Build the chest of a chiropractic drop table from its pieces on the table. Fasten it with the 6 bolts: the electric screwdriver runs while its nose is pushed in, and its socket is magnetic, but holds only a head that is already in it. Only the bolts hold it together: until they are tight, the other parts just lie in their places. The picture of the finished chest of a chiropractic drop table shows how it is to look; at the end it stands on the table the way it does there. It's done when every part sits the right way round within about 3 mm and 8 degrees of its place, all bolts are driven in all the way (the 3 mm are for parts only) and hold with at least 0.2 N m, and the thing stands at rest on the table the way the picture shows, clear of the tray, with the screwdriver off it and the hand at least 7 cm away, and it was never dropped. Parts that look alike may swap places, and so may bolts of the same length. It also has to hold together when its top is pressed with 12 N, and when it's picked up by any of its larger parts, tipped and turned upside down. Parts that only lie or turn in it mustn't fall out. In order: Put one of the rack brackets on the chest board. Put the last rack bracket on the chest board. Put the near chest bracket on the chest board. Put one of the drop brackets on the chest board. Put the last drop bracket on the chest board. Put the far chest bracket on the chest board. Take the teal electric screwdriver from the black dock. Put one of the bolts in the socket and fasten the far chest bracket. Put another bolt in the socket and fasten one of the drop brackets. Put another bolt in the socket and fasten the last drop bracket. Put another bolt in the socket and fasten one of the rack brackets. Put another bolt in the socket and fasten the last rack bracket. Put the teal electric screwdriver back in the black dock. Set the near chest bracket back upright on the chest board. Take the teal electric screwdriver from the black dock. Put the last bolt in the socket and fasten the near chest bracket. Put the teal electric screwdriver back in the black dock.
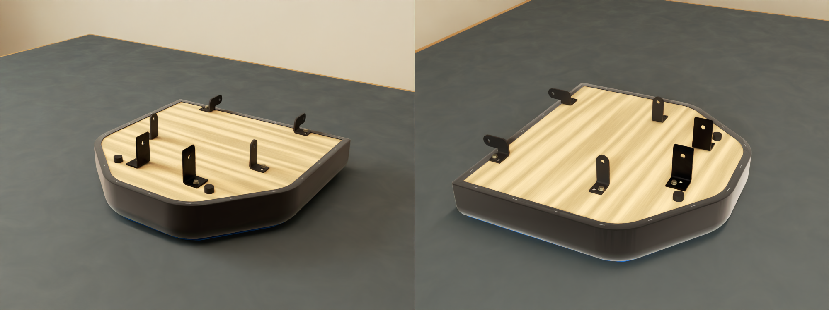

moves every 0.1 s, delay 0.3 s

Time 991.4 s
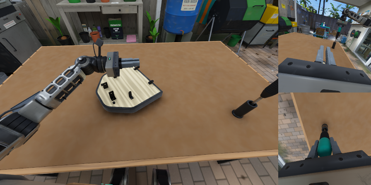C550 R622566315499600500483500599035e627521244 L499567347599500511511501401010e408579280 E504550

R499518500
R499513500
R500507500
R500503500
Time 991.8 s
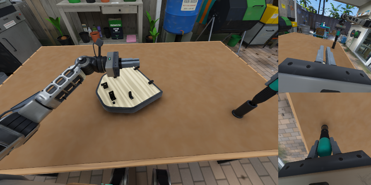C550 R622577315499600500483500599035e627524243 L499567347599500511511501401010e408579280 E504550

R500501500
hold
hold
hold
hold
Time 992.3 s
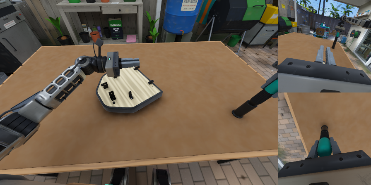C550 R622579316499600500483500599035e627524244 L499566347599500511511501401010e408579280 E504550

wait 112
R500502500500500500523
hold
hold
R500500500
R500499500 L501500500500500501500
R500497500 L502502501498500504500
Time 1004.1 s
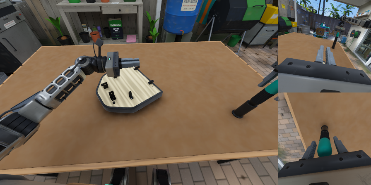C550 R622579316499600500483500599058e627524244 L499567347599500511511501401010e408579280 E504550

R500494500 L504504502496500508500
R500490500e499494500 L507507502493499515500
R500487500 L511510503491499521503
R500482501 L512514505488498526500
